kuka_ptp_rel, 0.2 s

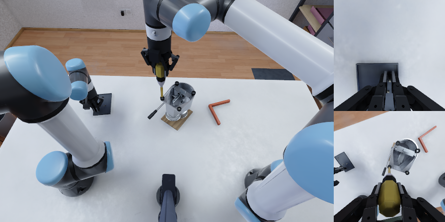R joints 41 8 77 84 89 58, 387 42 378, -1 -1 -100, -29 -96 1, 34. L joints -20 5 135 131 92 168, 432 418 32, -16 -2 -99, -14 99 0, 8. Camera -91 2 850, 53 2 -85, 3 -100 0

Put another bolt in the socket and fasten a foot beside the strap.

R: PTP_REL {A1 -0.02, A2 -0.01, A3 0.28, A4 0.26, A5 0.00, A6 -0.02}
R: GRIP(24.4)
L: PTP_REL {A1 0.05, A2 0.32, A3 0.17, A4 0.48, A5 -0.01, A6 0.06}
L: GRIP(9.0)
